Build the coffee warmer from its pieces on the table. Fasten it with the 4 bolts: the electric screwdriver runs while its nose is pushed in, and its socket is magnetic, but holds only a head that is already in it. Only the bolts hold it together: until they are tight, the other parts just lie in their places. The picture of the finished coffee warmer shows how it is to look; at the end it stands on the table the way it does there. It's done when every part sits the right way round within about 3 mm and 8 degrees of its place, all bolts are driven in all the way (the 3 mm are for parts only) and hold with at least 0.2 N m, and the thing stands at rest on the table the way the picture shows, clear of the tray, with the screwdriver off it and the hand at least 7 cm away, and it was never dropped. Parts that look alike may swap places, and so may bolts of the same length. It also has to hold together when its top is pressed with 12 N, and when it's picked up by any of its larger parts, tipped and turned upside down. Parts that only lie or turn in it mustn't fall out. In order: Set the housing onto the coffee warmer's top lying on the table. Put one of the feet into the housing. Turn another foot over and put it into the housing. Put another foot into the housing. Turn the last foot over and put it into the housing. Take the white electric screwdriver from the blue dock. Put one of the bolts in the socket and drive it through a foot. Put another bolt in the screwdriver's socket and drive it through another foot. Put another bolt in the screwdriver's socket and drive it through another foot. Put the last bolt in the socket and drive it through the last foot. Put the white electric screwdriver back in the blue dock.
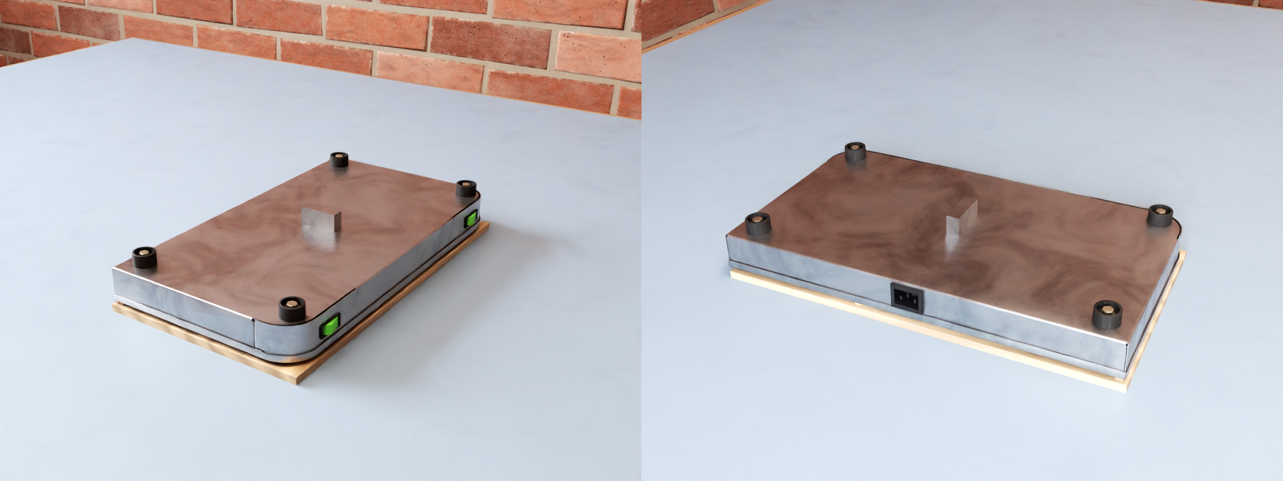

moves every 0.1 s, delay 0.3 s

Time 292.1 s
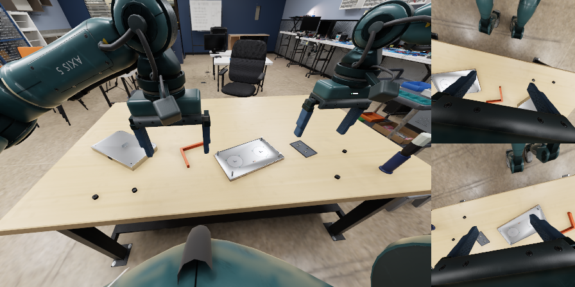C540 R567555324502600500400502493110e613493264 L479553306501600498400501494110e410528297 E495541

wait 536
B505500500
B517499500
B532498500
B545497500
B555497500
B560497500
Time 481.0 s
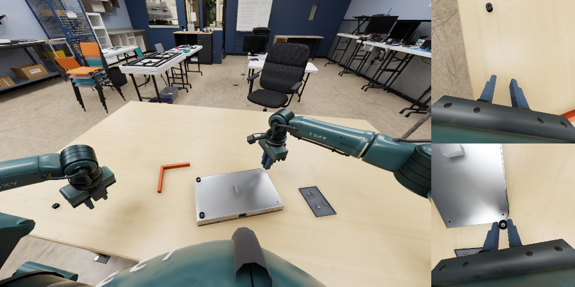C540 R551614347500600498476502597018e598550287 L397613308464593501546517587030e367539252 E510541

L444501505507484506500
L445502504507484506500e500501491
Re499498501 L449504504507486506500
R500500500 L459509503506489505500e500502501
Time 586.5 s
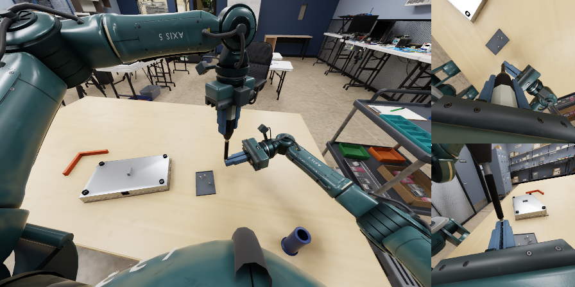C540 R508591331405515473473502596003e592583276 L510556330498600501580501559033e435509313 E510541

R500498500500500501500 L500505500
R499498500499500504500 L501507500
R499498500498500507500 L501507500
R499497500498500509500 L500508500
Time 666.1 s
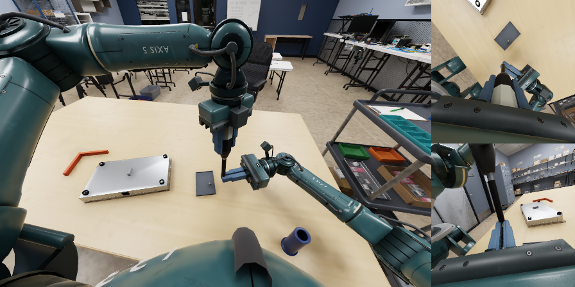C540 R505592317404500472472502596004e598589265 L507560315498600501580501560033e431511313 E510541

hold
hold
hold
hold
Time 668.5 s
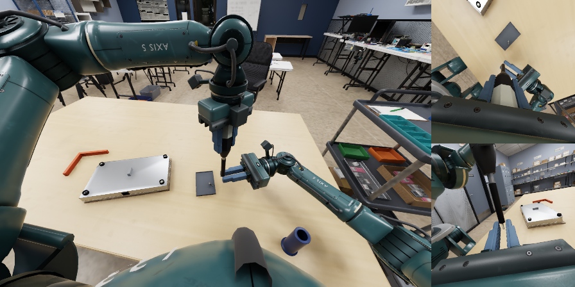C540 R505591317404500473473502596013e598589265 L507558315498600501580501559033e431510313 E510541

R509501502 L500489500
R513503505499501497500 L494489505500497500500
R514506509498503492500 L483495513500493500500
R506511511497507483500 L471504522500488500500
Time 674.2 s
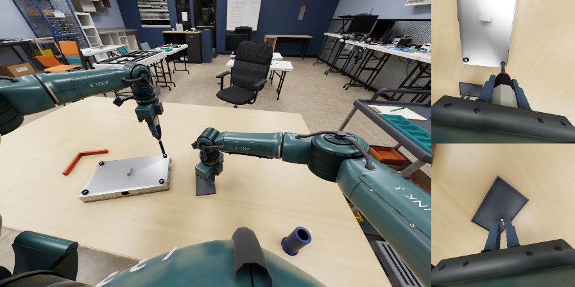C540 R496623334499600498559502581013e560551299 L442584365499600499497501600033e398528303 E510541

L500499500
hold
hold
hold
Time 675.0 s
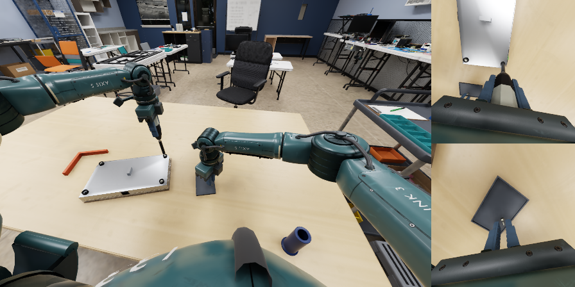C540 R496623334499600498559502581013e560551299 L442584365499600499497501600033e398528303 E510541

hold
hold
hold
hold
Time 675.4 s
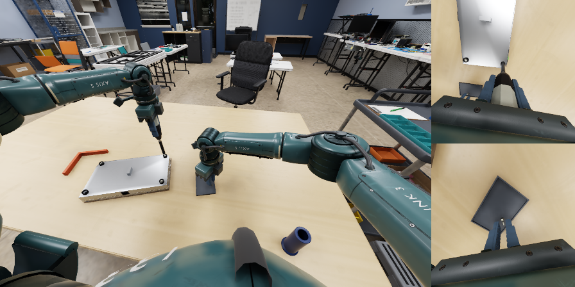C540 R496623334499600498559502581013e560551299 L442584365499600499498501600033e398528303 E510541

L501498499
hold
L501497500
L501498500
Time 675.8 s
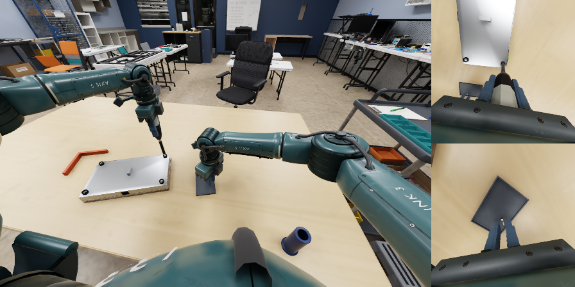C540 R496623334499600498559502581013e560551299 L443584365499600499498501600033e398528303 E510541

L501499500
L501501500
L500501500
L500501500
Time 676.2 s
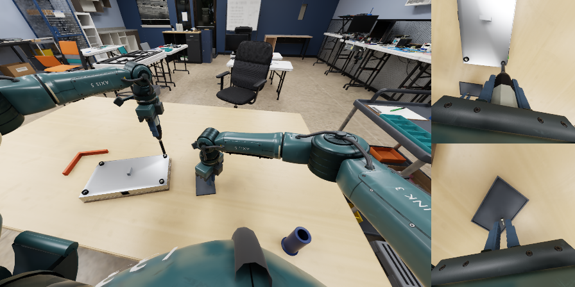C540 R496623334499600498559502581013e560551299 L443584365499600499498501600033e398528303 E510541

L500499500
hold
hold
L500499499
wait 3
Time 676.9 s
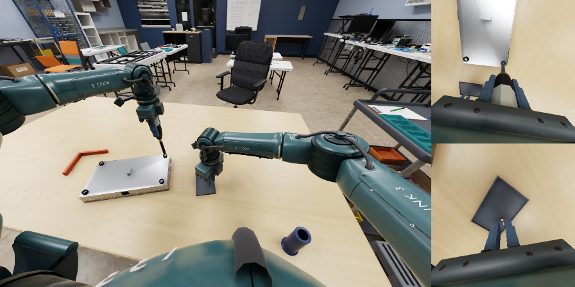C540 R496623334499600498559502581013e560551299 L443584365499600499498501600033e398528303 E510541

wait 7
L500498500
hold
L499497500
L499498499
L500500499
L500502499
L500502500
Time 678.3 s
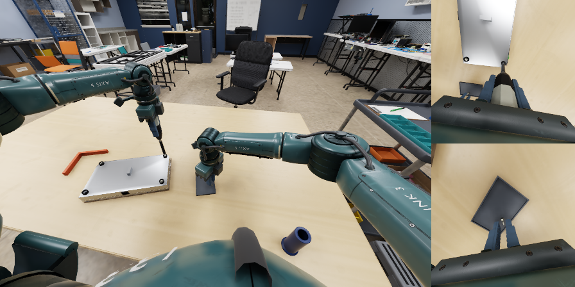C540 R496623334499600498559502581013e560551299 L443584365499600499498501600033e398528303 E510541

L500499500
hold
hold
hold
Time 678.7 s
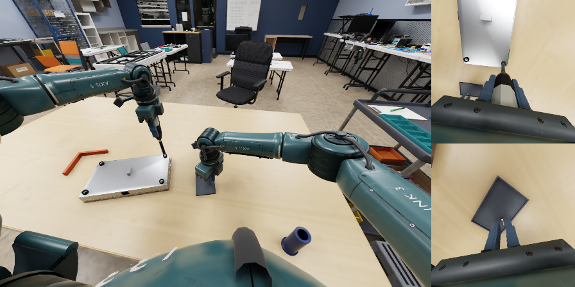C540 R496623334499600498559502581013e560551299 L443584365499600499498501600033e398528303 E510541

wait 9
L501499499
L501498499
hold
L500497500
hold
L500499501
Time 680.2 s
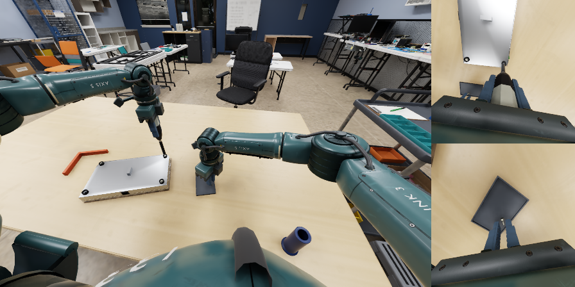C540 R496623334499600498559502581013e560551299 L443584365499600499498501600033e398528303 E510541

L500501501
L500503500
L500503500
L500499500
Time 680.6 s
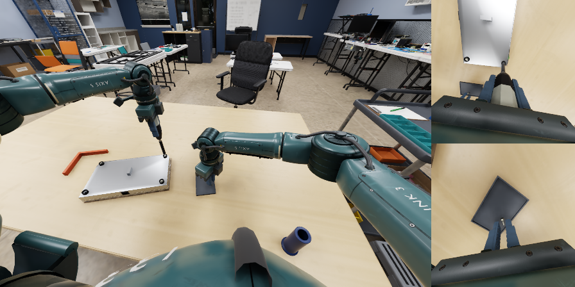C540 R496623334499600498559502581013e560551299 L443584365499600499497501600033e398528303 E510541

L500499500
hold
hold
hold
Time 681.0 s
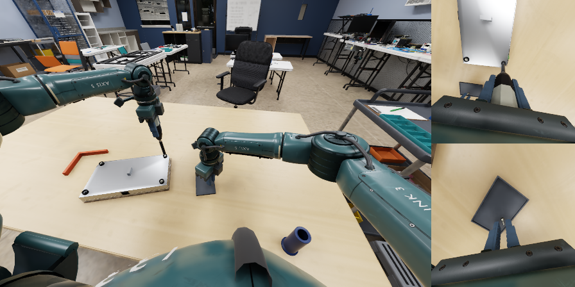C540 R496623334499600498559502581013e560551299 L443584365499600499497501600033e398528303 E510541

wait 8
L501499499
L501498499
L500498500
L499497501
L499498501
L499500500
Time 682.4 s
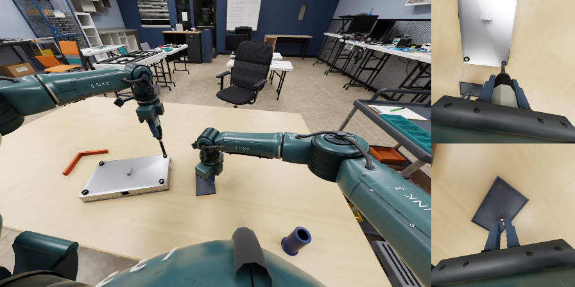C540 R496623334499600498559502581013e560551299 L443584365499600499498501600033e398528303 E510541

L500502500
L500502500
L500499500
hold
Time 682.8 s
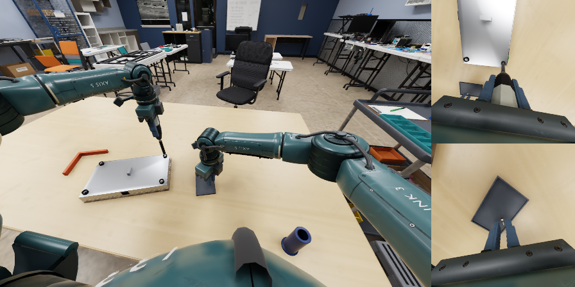C540 R496623334499600498559502581013e560551299 L443584365499600499497501600033e398528303 E510541

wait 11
L501499499
L501498499
hold
hold
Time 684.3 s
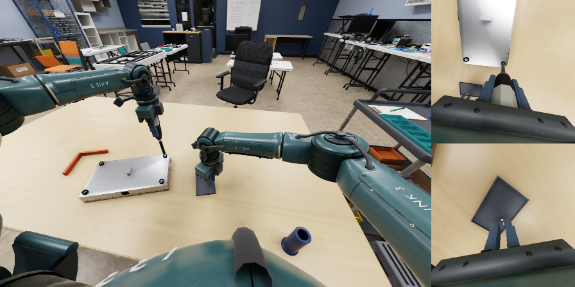C540 R496623334499600498559502581013e560551299 L443584365499600499497501600033e398528303 E510541

hold
L500500500
L500501500
L500501500
L500499500
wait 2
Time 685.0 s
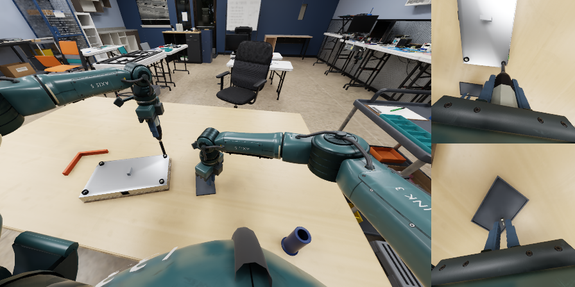C540 R496623334499600498559502581013e560551299 L443584365499600499498501600033e398528303 E510541

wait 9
L501499499
L501498499
hold
L500497501
hold
L500499501
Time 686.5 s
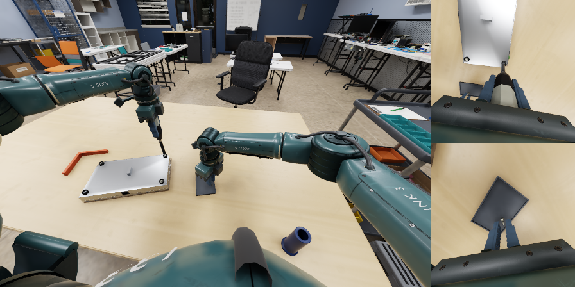C540 R496623334499600498559502581013e560551299 L443584365499600499498501600033e398528303 E510541

L500501500
L500502499
L500502499
L500499500
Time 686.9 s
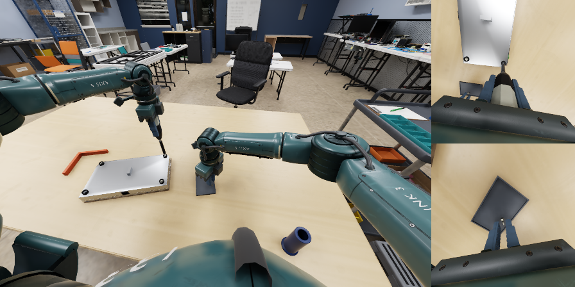C540 R496623334499600498559502581013e560551299 L443584365499600499498501600033e398528303 E510541

L500499500
hold
hold
hold
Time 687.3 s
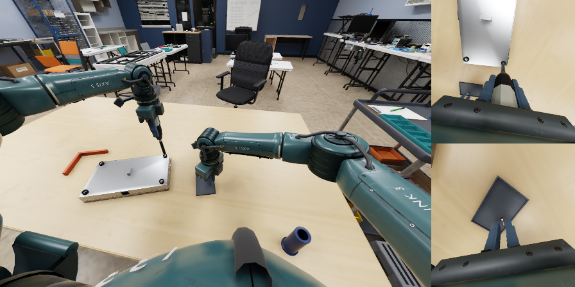C540 R496623334499600498559502581013e560551299 L443584365499600499498501600033e398528303 E510541

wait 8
L500499499
L501499498
L500498499
L499499501
hold
L499500500
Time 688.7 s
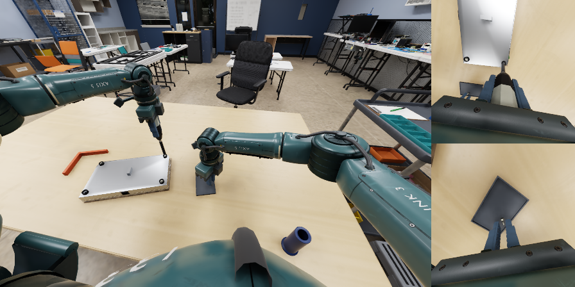C540 R496623334499600498559502581013e560551299 L443584365499600499498501600033e397528303 E510541

L500501499
hold
L500499500
L500499500
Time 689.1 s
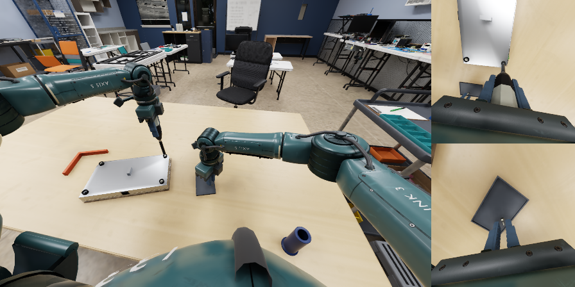C540 R496623334499600498559502581013e560551299 L443584365499600499497501600033e397528303 E510541

hold
hold
hold
hold
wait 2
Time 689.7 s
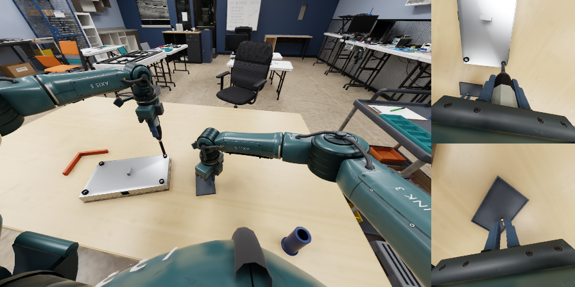C540 R496623334499600498559502581013e560551299 L443584365499600499498501600033e397528303 E510541

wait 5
L500499499
L501498499
L500498499
hold
hold
L500500500
hold
L500501499
L500501499
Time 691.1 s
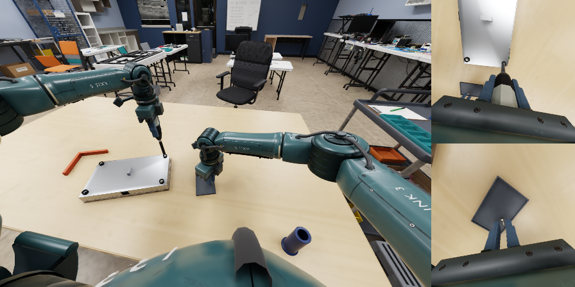C540 R496623334499600498559502581013e560551299 L443584365499600499498501600033e397528303 E510541

L500502500
L500499500
hold
L500499500
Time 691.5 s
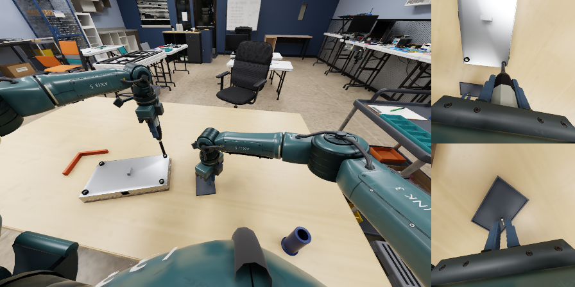C540 R496623334499600498559502581013e560551299 L443584365499600499498501600033e397528303 E510541

hold
hold
hold
hold
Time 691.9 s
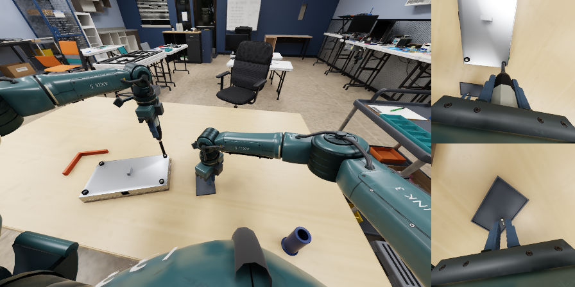C540 R496623334499600498559502581013e560551299 L443584365499600499498501600033e397528303 E510541

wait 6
L500498500
L500497500
L499497501
L499498502
L500500502
L501501501
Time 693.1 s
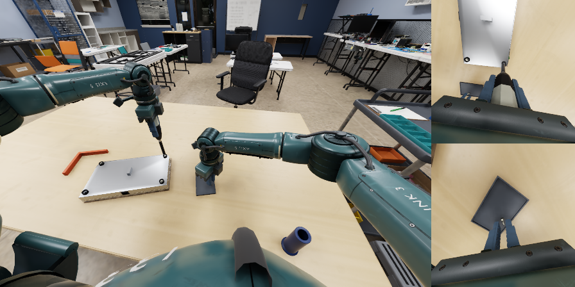C540 R496623334499600498559502581013e560551299 L443584365499600499498501600033e397528303 E510541

L501502500
hold
L500499500
L500499500
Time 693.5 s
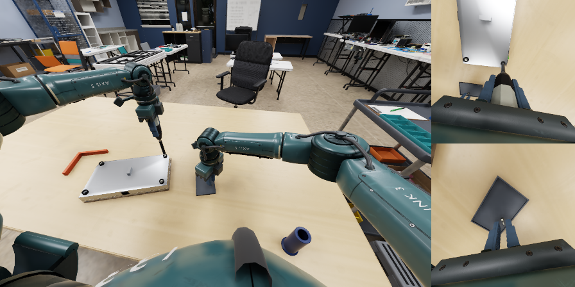C540 R496623334499600498559502581013e560551299 L443584366499600499497501600033e398528303 E510541

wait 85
L501499499
L501498499
hold
L499498500
hold
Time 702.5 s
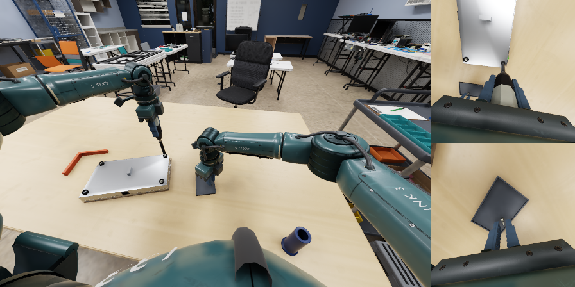C540 R496623334499600498559502581013e560551299 L443584365499600499498501600033e398528303 E510541

hold
hold
hold
hold
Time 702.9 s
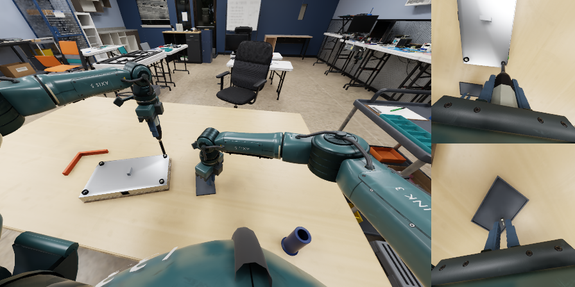C540 R496623334499600498559502581013e560551299 L443584365499600499498501600033e398528303 E510541

hold
hold
hold
hold
hold
hold
hold
hold
L499498500
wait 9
L501500500
hold
L500499500
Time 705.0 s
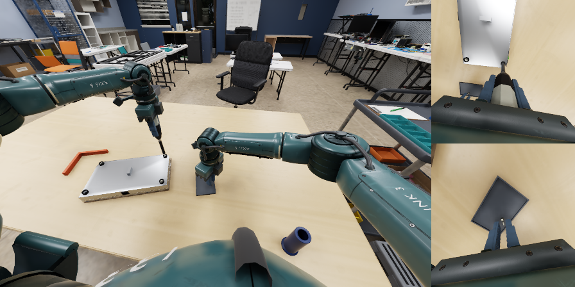C540 R496623334499600498559502581013e560551299 L443584365499600499497501600033e398528303 E510541

hold
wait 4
L500500500
hold
L500501499
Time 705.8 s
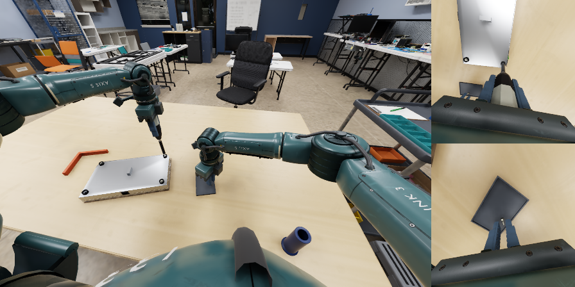C540 R496623334499600498559502581013e560551299 L443584365499600499498501600033e398528303 E510541

L500501499
L500501500
L500501501
L500502500
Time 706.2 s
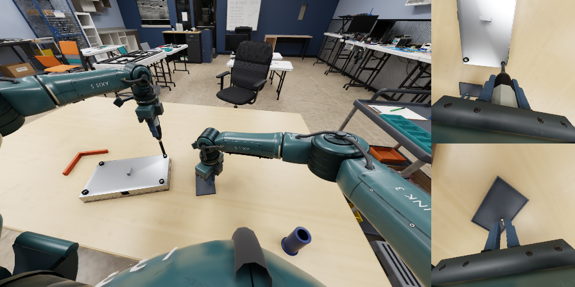C540 R496623334499600498559502581013e560551299 L443584365499600499498501600033e397528303 E510541

L501503500
L501504500
L500503500
L500499500
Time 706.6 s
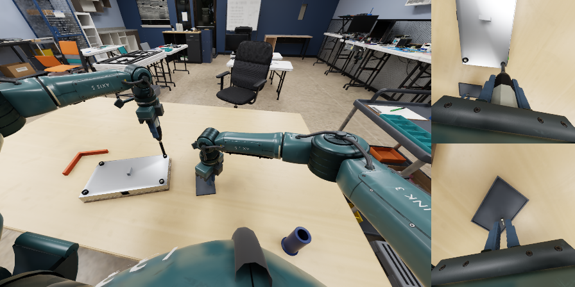C540 R496623334499600498559502581013e560551299 L443586365499600499497501600033e398529303 E510541

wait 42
L500501500
L500504500
L500506500
L500507500
hold
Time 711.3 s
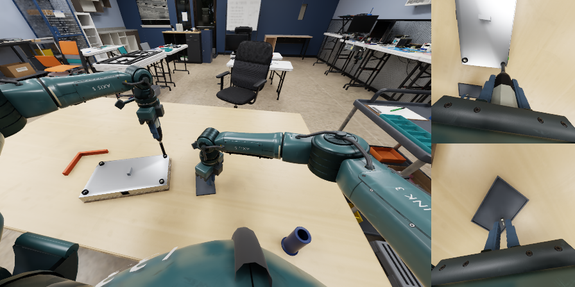C540 R496623334499600498559502581013e560551299 L443586366499600499497501600033e398529304 E510541

hold
L500505500
L500506500
hold
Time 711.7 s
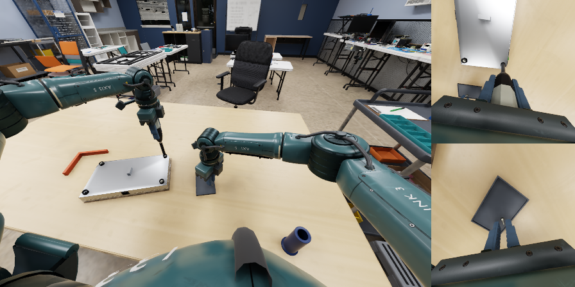C540 R496623334499600498559502581013e560551299 L443587366498600499497501600033e398529304 E510541

L500506499
hold
L500506500
L500506500
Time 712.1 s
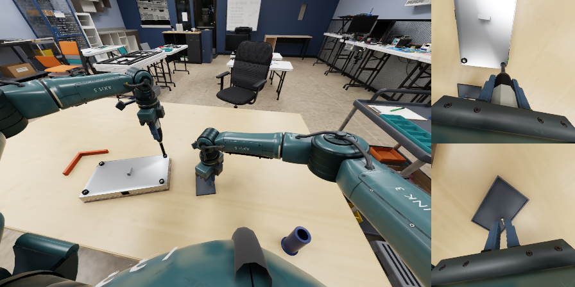C540 R496623334499600498559502581013e560551299 L443587366498600499497501600033e398530304 E510541

hold
L500507499
hold
L500506500
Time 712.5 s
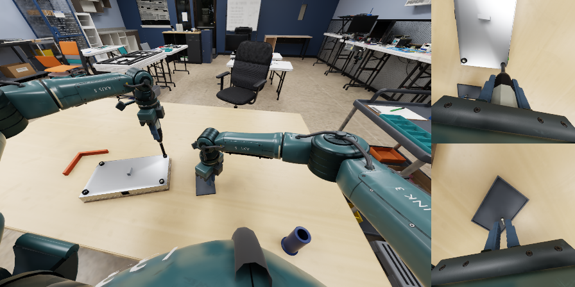C540 R496623334499600498559502581013e560551299 L443588366498600499497501600033e398530304 E510541

L500506500
hold
L500507500
hold
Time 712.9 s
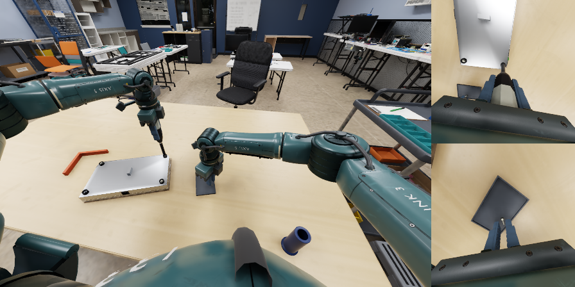C540 R496623334499600498559502581013e560551299 L443588366498600499497501600033e398530304 E510541

hold
hold
L500507499
hold
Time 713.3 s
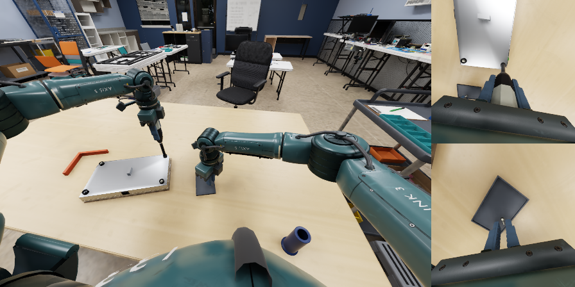C540 R496623334499600498559502581013e560551299 L443588366498600499497501600033e398530304 E510541

hold
L500507500
hold
hold
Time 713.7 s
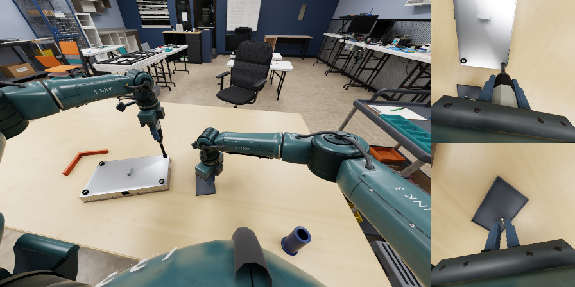C540 R496623334499600498559502581013e560551299 L443588366498600499497501600033e398530304 E510541

hold
L500507500
hold
hold
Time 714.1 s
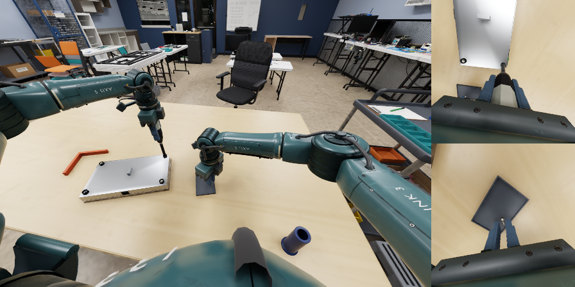C540 R496623334499600498559502581013e560551299 L443589366498600499497501600033e398530304 E510541

hold
L500507499
hold
hold
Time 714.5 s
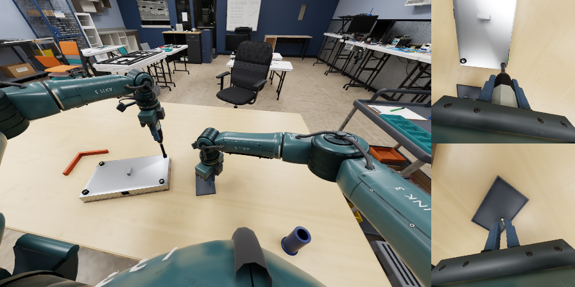C540 R496623334499600498559502581013e560551299 L443589366498600499497501600033e398530304 E510541

hold
hold
hold
hold
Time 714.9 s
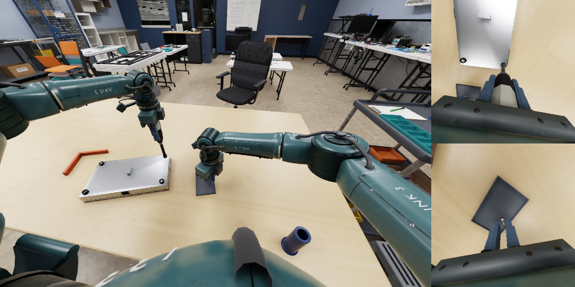C540 R496623334499600498559502581013e560551299 L443589366498600499497501600033e397530304 E510541

L500507500
Le499551501
Re500500500
Le497534498
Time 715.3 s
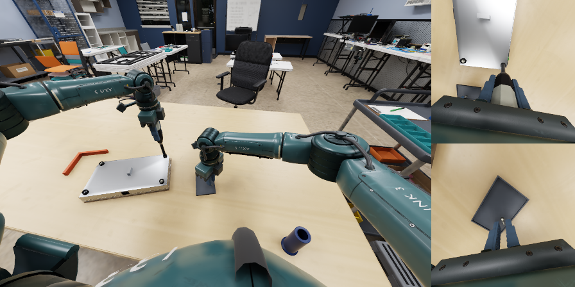C540 R496623334499600498559502581013e560551299 L443589366498600499497501600033e398530304 E510541

hold
hold
hold
hold
